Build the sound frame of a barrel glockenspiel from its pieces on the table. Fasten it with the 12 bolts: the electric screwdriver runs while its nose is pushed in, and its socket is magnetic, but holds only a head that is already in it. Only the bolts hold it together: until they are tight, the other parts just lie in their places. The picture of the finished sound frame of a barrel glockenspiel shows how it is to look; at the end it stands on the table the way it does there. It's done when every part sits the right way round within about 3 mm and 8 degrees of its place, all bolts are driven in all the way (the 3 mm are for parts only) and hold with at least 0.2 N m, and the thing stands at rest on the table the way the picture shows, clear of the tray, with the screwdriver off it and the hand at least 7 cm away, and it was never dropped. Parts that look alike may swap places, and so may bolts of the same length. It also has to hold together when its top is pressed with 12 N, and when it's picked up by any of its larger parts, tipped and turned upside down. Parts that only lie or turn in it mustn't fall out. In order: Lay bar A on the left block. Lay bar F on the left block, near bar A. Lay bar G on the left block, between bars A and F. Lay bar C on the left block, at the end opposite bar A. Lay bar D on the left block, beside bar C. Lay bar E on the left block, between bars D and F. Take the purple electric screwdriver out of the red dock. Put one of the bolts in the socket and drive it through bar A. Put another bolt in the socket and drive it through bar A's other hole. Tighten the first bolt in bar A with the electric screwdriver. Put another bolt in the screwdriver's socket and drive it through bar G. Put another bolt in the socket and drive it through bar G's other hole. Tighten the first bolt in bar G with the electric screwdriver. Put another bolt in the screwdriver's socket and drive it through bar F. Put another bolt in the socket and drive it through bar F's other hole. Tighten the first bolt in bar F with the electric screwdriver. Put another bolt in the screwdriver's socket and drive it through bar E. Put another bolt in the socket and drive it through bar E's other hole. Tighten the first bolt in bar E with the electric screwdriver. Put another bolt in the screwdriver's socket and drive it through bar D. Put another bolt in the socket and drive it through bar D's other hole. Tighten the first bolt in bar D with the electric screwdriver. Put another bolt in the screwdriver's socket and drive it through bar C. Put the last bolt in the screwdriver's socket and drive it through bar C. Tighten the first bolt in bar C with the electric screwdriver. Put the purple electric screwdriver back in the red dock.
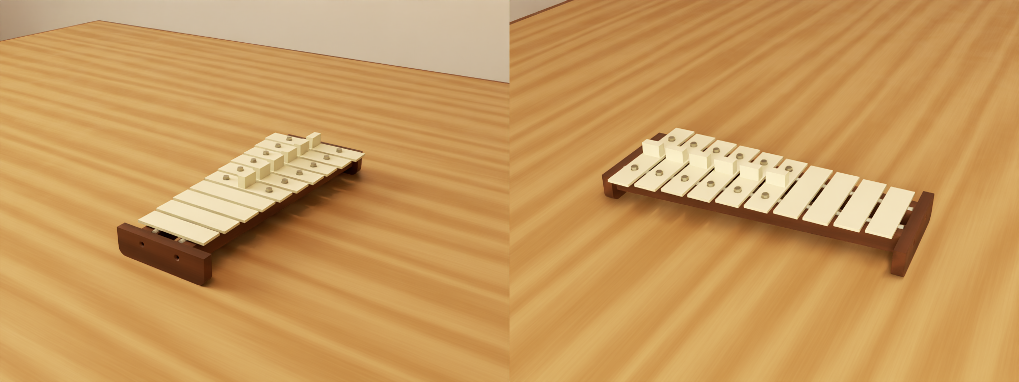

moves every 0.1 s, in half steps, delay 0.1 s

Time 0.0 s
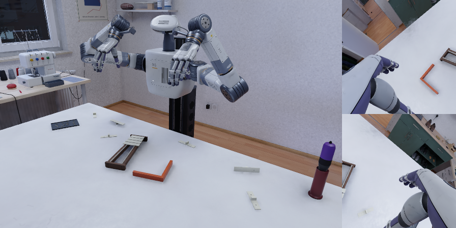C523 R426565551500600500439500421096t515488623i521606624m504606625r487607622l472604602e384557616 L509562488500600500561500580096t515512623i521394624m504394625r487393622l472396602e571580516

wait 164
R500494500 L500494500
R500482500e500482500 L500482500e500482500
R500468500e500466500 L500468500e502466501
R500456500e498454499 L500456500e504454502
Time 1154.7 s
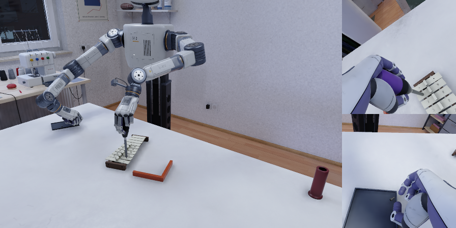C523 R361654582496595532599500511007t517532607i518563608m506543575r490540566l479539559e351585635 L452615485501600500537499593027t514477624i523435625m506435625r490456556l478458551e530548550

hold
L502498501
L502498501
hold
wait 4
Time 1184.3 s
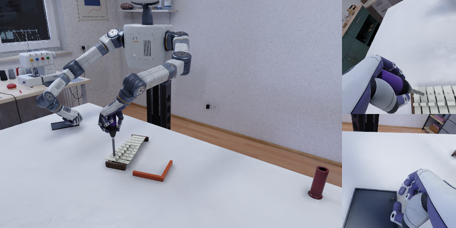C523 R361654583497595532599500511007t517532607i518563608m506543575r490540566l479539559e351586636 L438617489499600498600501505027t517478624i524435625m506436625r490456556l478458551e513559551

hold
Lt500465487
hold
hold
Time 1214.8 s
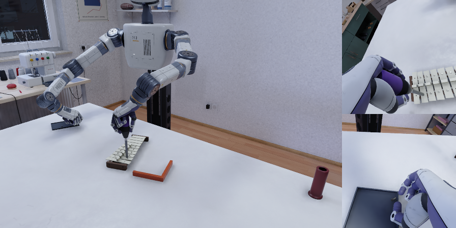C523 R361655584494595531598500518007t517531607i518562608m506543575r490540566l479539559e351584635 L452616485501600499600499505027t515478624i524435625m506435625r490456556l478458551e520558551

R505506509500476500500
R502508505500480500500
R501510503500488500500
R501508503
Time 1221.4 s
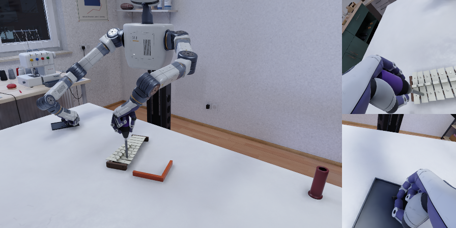C523 R356658588490595530595500533000t517537606i519556608m507543571r490540564l479539558e355590636 L452616485501600499600499505027t515478624i524435625m506435625r490456556l478458551e520558551

Rr500500502l500500501
R500496500m499500502r500500502l500500501
R500492500m499500502
R502486496m500500502
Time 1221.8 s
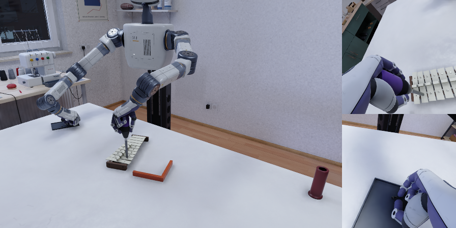C523 R356658588490595530594500533000t517536606i518558608m506543573r490540566l479539560e355590636 L452616485501600499600499505027t515478624i524435625m506435625r490456556l478458551e520558551

R503484493
R505486489
R506490485
R506494485
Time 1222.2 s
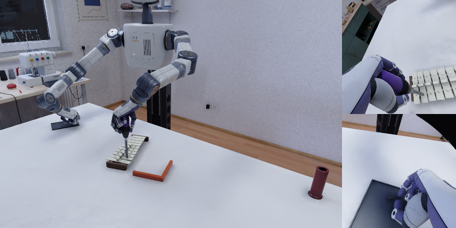C523 R357655586490595530595500533000t517536606i518559608m507543574r490540566l479539560e355589634 L452616485501600499600499505027t515478624i524435625m506435625r490456556l478458551e520558551

R505496489
R501498492
R501500494
hold
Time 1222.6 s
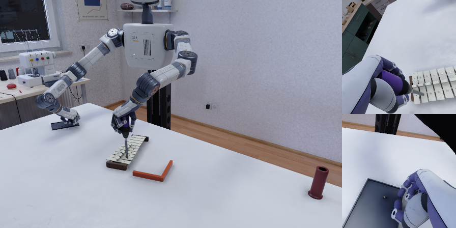C523 R357654583490595530595500533000t517536606i518559608m507543574r490540566l479539560e356588632 L452616485501600499600499505027t515478624i524435625m506435625r490456556l478458551e520558551

R501500498
hold
hold
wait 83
R499500506500498500500
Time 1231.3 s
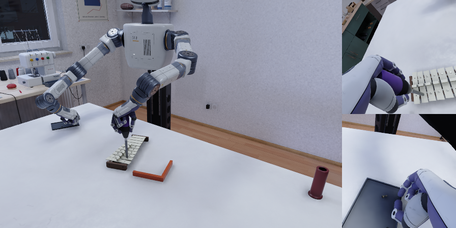C523 R357654583490595530595500533000t517536606i518559608m507543574r490540566l479539560e357588632 L452616485501600499600499505027t515478624i524435625m506435625r490456556l478458551e520558551

R498500510500496500500t500499500i500501500
R495502515500492500500
R495502517500486500500t500498500
R495504522500480500500i500501500e488494512
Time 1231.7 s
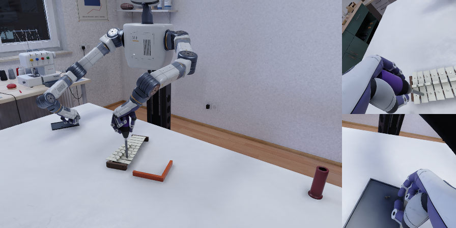C523 R357655586488595530592500539002t517535606i518559608m507543574r490540566l479539560e355589634 L452616485501600499600499505027t515478624i524435625m506435625r490456556l478458551e520558551

R495506522500476500500
R497508516500478500500
R500510511500484500500
R499510506500492500500
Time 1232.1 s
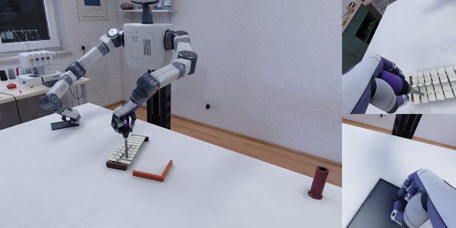C523 R356656589483595527585500552003t517534606i518560608m507543574r490540566l479539560e354588635 L452616485501600499600499505027t515478624i524435625m506435625r490456556l478458551e520558551

R500508504
R499506502
R500504500
R500502500
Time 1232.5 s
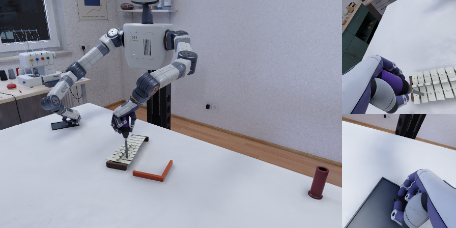C523 R356658590483595527585500553003t517534606i518560608m507543574r490540566l479539560e355589635 L452616485501600499600499505027t515478624i524435625m506435625r490456556l478458551e520558551

R500502500
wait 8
R502502501
hold
R499504502
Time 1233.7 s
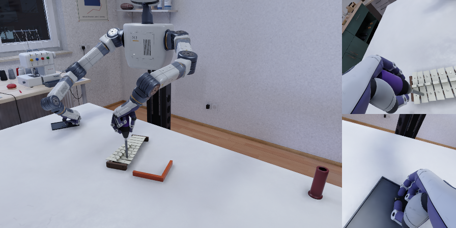C523 R356658590484595527585499553003t517534606i518560607m507543574r490540566l479539560e355589635 L452616485501600499600499505027t515478624i524435625m506435625r490456556l478458551e520558551

Ri499501501
R500502500t500504501i500496501
hold
Ri501495500
Rt500503500i501495500
Ri501495500
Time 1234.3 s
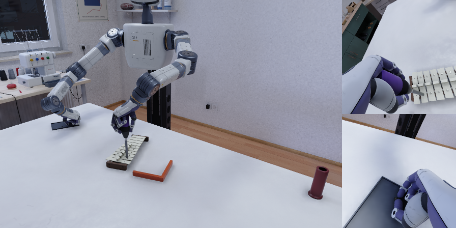C523 R356658589483595527585500553000t518537607i519555608m507543574r490540566l479539560e355589635 L452616485501600499600499505027t515478624i524435625m506435625r490456556l478458551e520558551

hold
Rt500499499i500498499r500501499
Rt500501499i500497498m500500498r500501498l500500498
Rm500500497r500500497
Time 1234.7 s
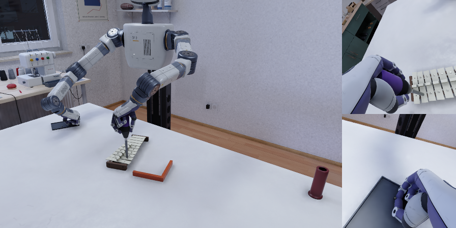C523 R356659590483595527585500553000t518538606i519552608m507543574r490540566l479539560e355589635 L452616485501600499600499505027t515478624i524435625m506435625r490456556l478458551e520558551

R499500502t500502499m500500497r500500497l500500497
Rm500500497r500500497
Rm500500497l500501498e511516505
Rr500501498l500501498
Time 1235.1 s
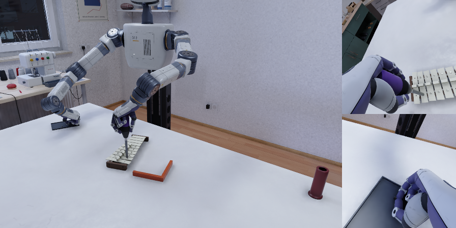C523 R356659590483595527585500553000t518538606i519551608m507543570r490540562l479539557e356590635 L452616485501600499600499505027t515478624i524435625m506435625r490456556l478458551e520558551

hold
hold
R501498498
R501496498e493490497
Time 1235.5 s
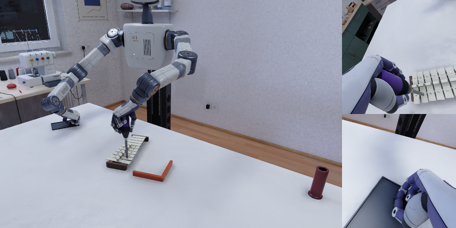C523 R356659590483595527585500553000t518538606i519551608m507543569r490541561l478540555e356591635 L452616485501600499600499505027t515478624i524435625m506435625r490456556l478458551e520558551

R500496500
R499494502e490488502
R501494503
hold
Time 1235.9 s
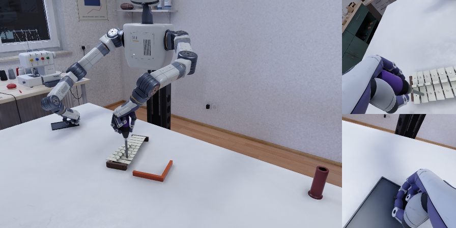C523 R356658590483595527585500553000t518538606i519551608m507543569r490541561l478540555e355589635 L452616485501600499600499505027t515478624i524435625m506435625r490456556l478458551e520558551

hold
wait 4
Rt500504498i500496498
Rt500506497i501495497m500501498r499501498l500500498
Rm500500497r500500497
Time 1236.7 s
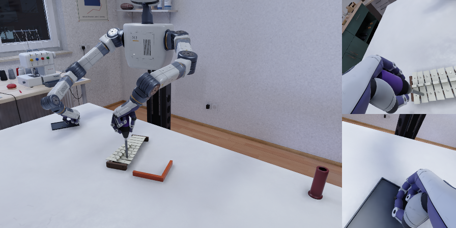C523 R356657590483595527585500553000t518538606i519551608m507543569r490541561l478540555e354589635 L452616485501600499600499505027t515478624i524435625m506435625r490456556l478458551e520558551

Rr500501497l501501498
Ri501494497m500500497r500501497l501501498
hold
Rm500501498l500501498
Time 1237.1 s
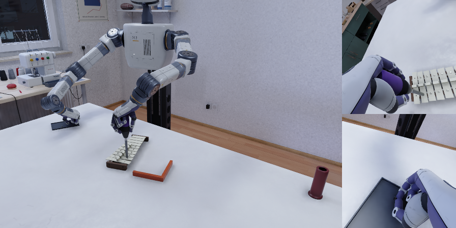C523 R356657590483595527585500553000t517538606i519551608m507544564r490543557l479541552e354589635 L452616485501600499600499505027t515478624i524435625m506435625r490456556l478458551e520558551

Rt501506497m500501498
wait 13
Li498514495
hold
hold
hold
hold
hold
hold
R500496500t501509495i502491494m500500501l500500501 L499496502
R501486498500504500500t502515491i503486490r500500501l500499501e489490504 L499490502
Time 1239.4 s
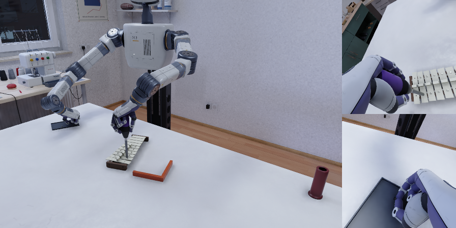C523 R356657590483595527585500553000t517538606i519551608m507545563r490543556l478542551e354589635 L452616485501600499600499505027t515477624i524435625m506435625r490456556l478458551e520558551

R503478499500512500500t503519488i504483487 L498484505
R503476497500520500500i504483486r500501500e482484512 L494478513
R506476496500528500500l500501499 L492476518
R507474494500534500500m500500499 L492474523500498500500
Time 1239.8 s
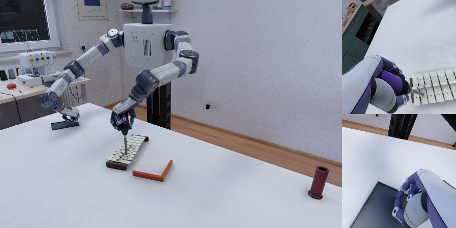C523 R357652589487595529591500541000t517539606i519551608m507545563r490543557l478541551e351586637 L451612487501600499600499505027t515477624i524435625m506435625r490456556l478458551e523557551

R510476491500538500500r500500499 L491474526
R512478492500538500500 L490476528
R514480493500536500500 L488478527
R513480490498536499500 L488476527
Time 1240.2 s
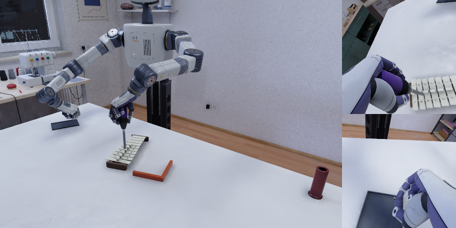C523 R360647587495595532599500515000t517539606i519551608m507545563r490543556l478542551e348586642 L449607493501600499600499506027t515477624i524435625m506435625r490456556l478458551e528555551

R516480489498538499500 L487476529
R516480489501538498500 L487478529500498500500
R515482491500538500500 L489480530t503464486
R517484490500538500500 L488478532
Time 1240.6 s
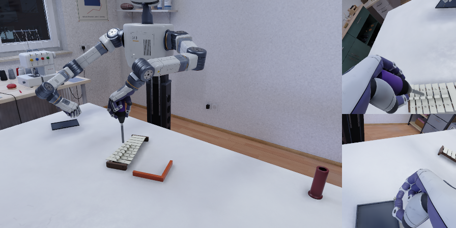C523 R363643585504595532599500486000t517539606i519551608m507545562r490543556l478542551e346587648 L446603499501600499600499507027t515477624i524435625m506435625r490456556l478458551e531553551

R518484488500536500500 L489478530
R521486487498536499500 L487480529e511484500
R520486489498538499500 L486482531
R520486489501538498500 L486480533502498501500
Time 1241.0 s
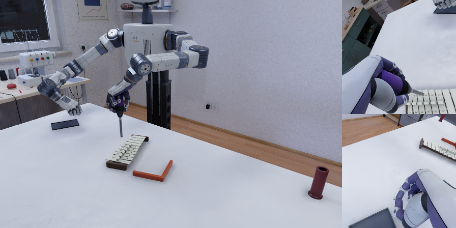C523 R368640582513595529591500459000t517539606i519551608m507545562r490543556l478542551e344588655 L443599505501600499600499507027t515477624i524435625m506435625r490456556l478458551e534550551

R520486489503536497500 L486480531
R521486487506536496500 L487482529
R522488485510534493500 L487482529
R520490485511534490500 L486482531
